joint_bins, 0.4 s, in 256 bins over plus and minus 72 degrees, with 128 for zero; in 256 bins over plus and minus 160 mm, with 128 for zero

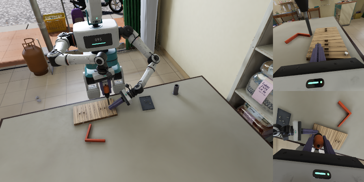R joints 94 10 -85 76 -88 96 -125, 496 -13 980, 0 0 -100, 19 -98 0, 38. L joints 38 39 -68 86 -53 33 -86, 474 -6 803, 18 -92 -36, -98 -19 0, 2. Torso joints 358. Base. Camera 1398 -36 1761, -73 18 -66, 26 97 -2

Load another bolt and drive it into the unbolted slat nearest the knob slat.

129 128 130 133 130 130 125 55 115 130 141 129 139 130 113 0 128 128 128 128
